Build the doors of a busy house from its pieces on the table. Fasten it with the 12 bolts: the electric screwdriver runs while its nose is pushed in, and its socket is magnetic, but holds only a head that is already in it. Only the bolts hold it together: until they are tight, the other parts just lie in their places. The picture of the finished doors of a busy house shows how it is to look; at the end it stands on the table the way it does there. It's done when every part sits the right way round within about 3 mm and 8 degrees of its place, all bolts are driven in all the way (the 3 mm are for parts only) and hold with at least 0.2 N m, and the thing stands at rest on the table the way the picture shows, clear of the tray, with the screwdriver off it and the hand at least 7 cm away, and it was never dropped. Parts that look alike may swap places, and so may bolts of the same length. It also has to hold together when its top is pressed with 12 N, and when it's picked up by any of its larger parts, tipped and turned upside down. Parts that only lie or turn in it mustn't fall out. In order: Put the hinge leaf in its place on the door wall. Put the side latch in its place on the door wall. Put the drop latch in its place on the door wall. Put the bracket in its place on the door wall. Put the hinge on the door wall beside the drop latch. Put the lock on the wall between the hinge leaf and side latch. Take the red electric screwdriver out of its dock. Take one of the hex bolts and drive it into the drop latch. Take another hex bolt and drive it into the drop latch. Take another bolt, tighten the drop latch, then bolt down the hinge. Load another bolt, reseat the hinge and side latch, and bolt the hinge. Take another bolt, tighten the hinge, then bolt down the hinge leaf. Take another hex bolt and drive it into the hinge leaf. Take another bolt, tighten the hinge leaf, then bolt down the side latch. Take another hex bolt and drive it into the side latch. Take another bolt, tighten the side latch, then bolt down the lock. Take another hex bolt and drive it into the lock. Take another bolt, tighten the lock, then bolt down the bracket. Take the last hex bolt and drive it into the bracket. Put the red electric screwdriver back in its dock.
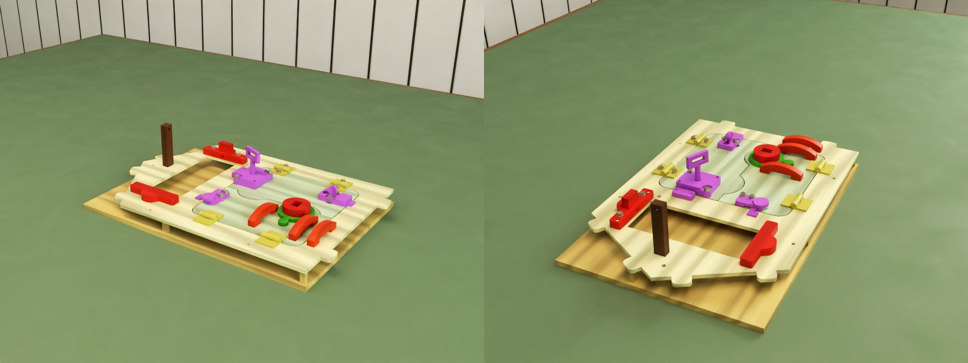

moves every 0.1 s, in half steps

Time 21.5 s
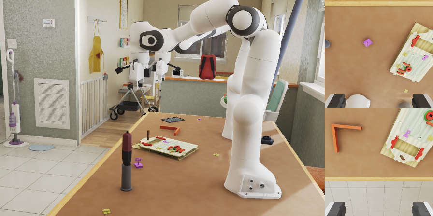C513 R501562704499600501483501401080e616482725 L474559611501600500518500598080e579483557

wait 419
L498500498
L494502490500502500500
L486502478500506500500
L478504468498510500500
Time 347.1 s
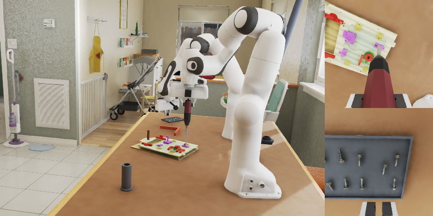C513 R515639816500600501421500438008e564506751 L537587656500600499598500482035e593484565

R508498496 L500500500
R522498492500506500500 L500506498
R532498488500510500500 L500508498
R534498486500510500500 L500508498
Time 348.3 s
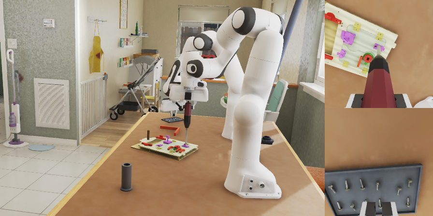C513 R526639811500600501416501446008e569502749 L537590656500600499598500482035e591484565

L500502500
L500502500
hold
hold
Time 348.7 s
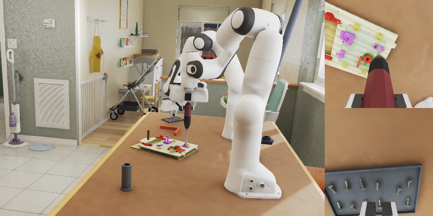C513 R526639811500600501416501446008e569502749 L537591656500600499598500482035e590484566

L500498500
hold
L502498500
hold
hold
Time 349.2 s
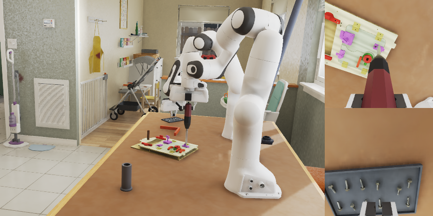C513 R526639811500600501416501446008e569502749 L537591656500600499598500482035e590484566

L500496502
L498496502
hold
L498496500
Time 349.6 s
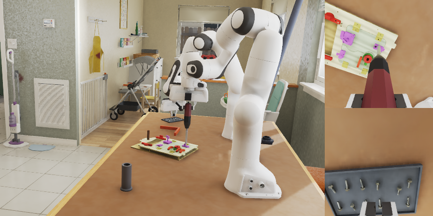C513 R526639811500600501416501446008e569502749 L537591656500600499598500482035e590484566

hold
hold
hold
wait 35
R500506502500502500500
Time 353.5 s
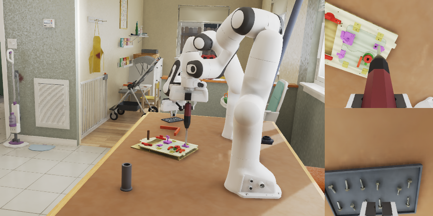C513 R526639811500600501416501446008e569502749 L537591656500600499598500482035e590484566

R498518504
R500526502500502500500
R502524500
R502518498
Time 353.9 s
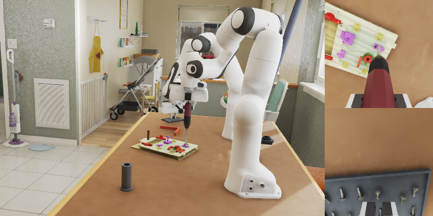C513 R526644812500600501415501448008e566504751 L537591656500600499598500482035e590484566

R500514500
R500510500
R500506500
R500504502
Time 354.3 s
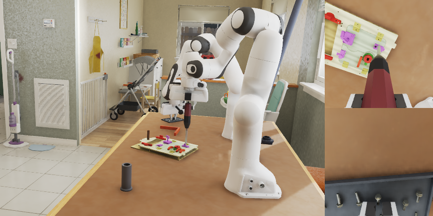C513 R526646812500600501415501447008e565506752 L537591656500600499598500482035e590484566

R500504502
hold
R500502502
hold
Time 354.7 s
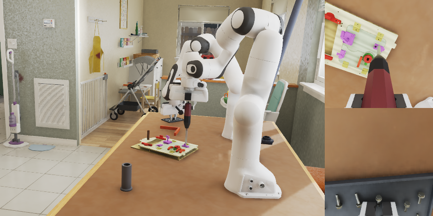C513 R526647812500600501415501448008e565506752 L537591656500600499598500482035e590484566

hold
R500500500
R500502500500502500492
hold
R500500500
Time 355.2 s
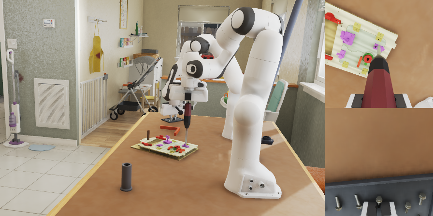C513 R526647812500600501414501448002e565506752 L537591656500600499598500482035e590484566

R498502502500500500505
hold
R500500500
hold
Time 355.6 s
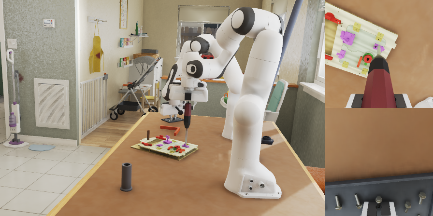C513 R526647812500600501414501448004e564507753 L537591656500600499598500482035e590484566

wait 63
R500500500500500500495
hold
hold
hold
hold
hold
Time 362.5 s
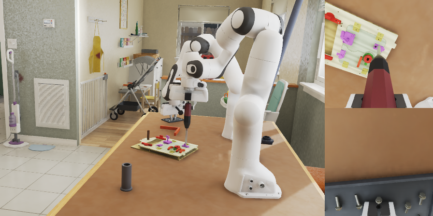C513 R526647812500600501414501448002e564507753 L537591656500600499598500482035e590484566

hold
hold
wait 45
R500494500 L500496500
R500488500 L500492500
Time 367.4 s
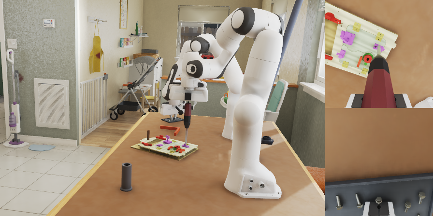C513 R526646812500600501414501448002e564506752 L537591656500600499598500482035e590484566

R500480500 L500490500
R500478500 L500490500
R498478500 L500488500
R500482500 L500488502
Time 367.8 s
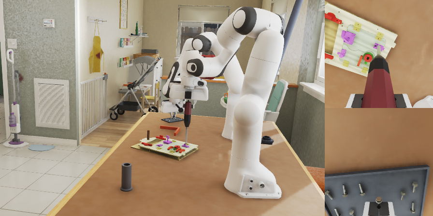C513 R526642812500600501414501448002e567504751 L537589656500600499598500482035e591484565

R500482502 L500488502
R500484500 L500488500
L500490500
L500494500
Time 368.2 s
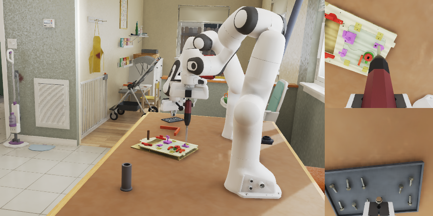C513 R526639812500600501414501448002e569502750 L537587656500600499598500482035e593484565

R500500500
hold
hold
hold
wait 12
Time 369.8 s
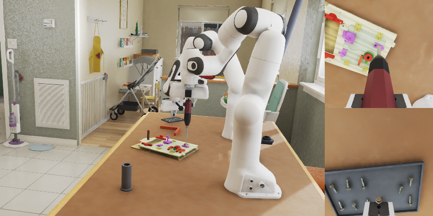C513 R526639812500600501414501448002e569502750 L537587656500600499598500482035e593484565

hold
hold
hold
hold
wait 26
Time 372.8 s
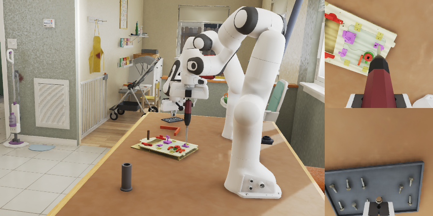C513 R526639812500600501414501448002e569502750 L537587656500600499598500482035e593484565

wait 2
L500500500
L500506500
L498508498
L498508498
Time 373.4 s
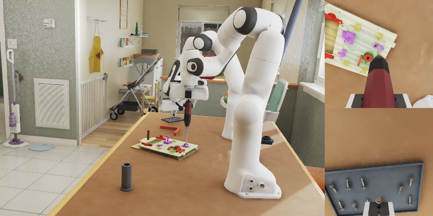C513 R526639812500600501414501448002e569502750 L537588656500600499598500482035e592484565

L498504500
L500504500
L500502500
L500502500
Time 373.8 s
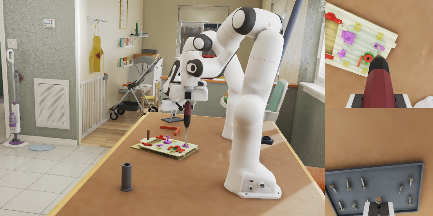C513 R526639812500600501414501448002e569502750 L537590656500600499598500482035e591484565

L500502500
L502502500
hold
L502504498
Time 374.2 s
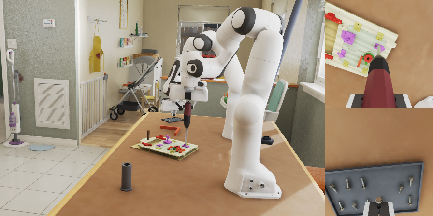C513 R526639812500600501414501448002e569502750 L537590656499600499598500482035e591484565

L502506498
L502506498
hold
L500506500
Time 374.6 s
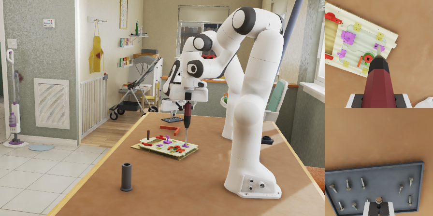C513 R526639812500600501414501448002e569502750 L537590656499600499598501482035e591484565

hold
hold
L500494500
L502494500
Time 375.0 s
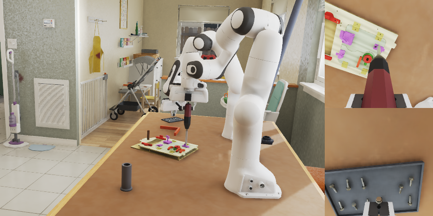C513 R526639812500600501414501448002e569502750 L537591655500600499598500482035e590484566

hold
L500496502
hold
L498496502
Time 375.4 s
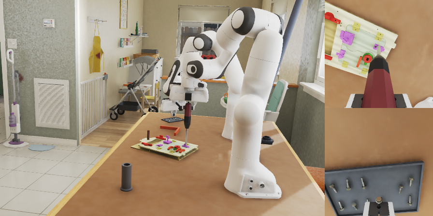C513 R526639812500600501414501448002e569502750 L537591656500600499598500482035e590484566

L498496500502500500500
hold
hold
L500498502
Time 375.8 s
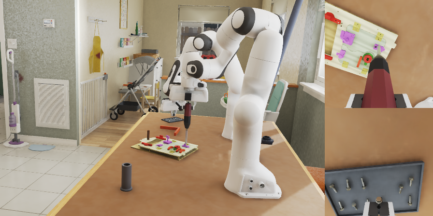C513 R526639812500600501414501448002e569502750 L537591656500600499598500482035e590484565

hold
hold
hold
hold
R500498494
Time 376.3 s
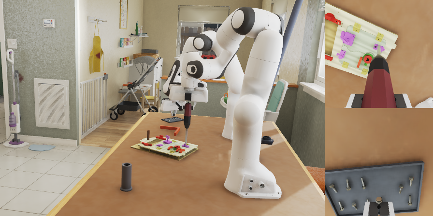C513 R526639812500600501414501448002e569502750 L537591656500600500598500482035e590484566

R500498482496502502500 L500500500
R498498464492506502500
R500498448488508500500 L502502498
R498496432484510502500 L502502498
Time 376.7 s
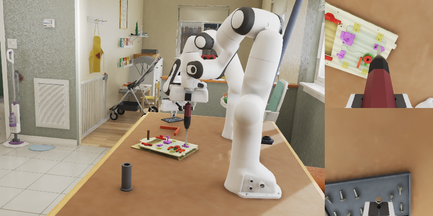C513 R526639805499600496413497452002e571500748 L537591656500600500598500482035e590484566

R496496416480514502500 L500502498
R496496404476516500500 L500502500
R495492398474514500500 L500504500
R493490400474514500500
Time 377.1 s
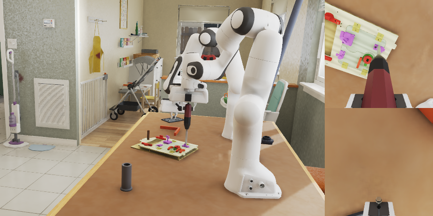C513 R525638788497598483408490461002e575496745 L537592656499600500598501482035e590484566

R491492400474516500500 L500506500
R493498396472516498500
R495498394472514498500 L500504498
R497498392472514498500 L500502496
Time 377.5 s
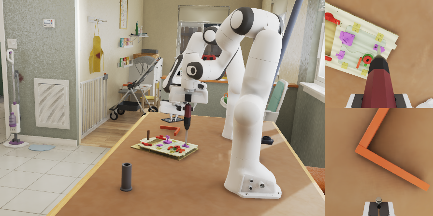C513 R524637763494593462404484477002e578493741 L537592656500600500598500482035e590484566

R497496394474514498500
R497496394474514496500
R497490394472514496500 L502504500
R497488394472514494500
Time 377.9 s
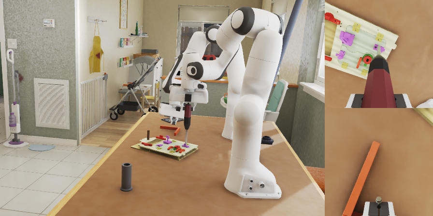C513 R524636740491584446402484491002e580492738 L537592655499600500598501482035e590484566

R497488396472514494500 L500506502
R493488396472512494500
R489488396472512494500 L498504500
R487490394472510492500 L498504498
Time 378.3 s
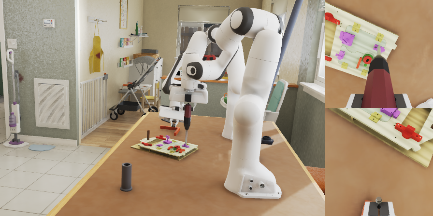C513 R523633717488572432401488504002e579492734 L537592656500600499598500482035e589484566

R491492394472510492500 L500506498
R497494400474510492500
R500496412474510494500 L502504498
R498500426476508494500 L502504498
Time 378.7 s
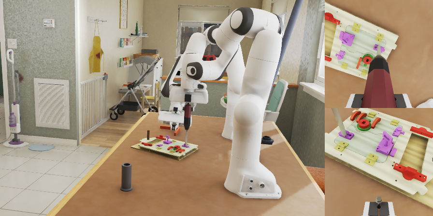C513 R522632698487561422401495512002e576494730 L537593656500600500598500482035e589484566

R496502440482506494500 L504504500
R496506452488504496500 L502504502
R498510460
R498514470 L498504500
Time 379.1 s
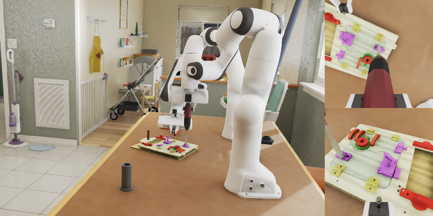C513 R521633684486552415401500517002e571497728 L537593656499600499598501482035e589484566

R498514482 L498504498
R500514490
R500512494
R500510496 L502504500
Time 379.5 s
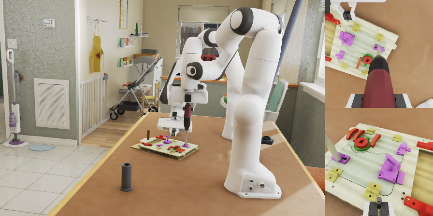C513 R521636681486551415401500516002e568499727 L537593656500600500598500482035e589484566

R500508498
R500506498 L500506500
R500506500
R500508500 L500504500
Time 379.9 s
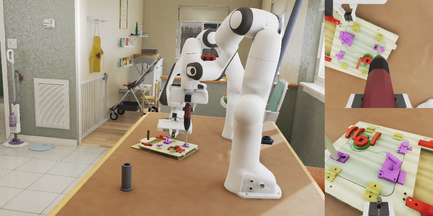C513 R521637681486552415401500516002e567500727 L537593656500600500598500482035e589484566

R500510500 L500500500
R500508500 L500498500
hold
R500500500 L500500500
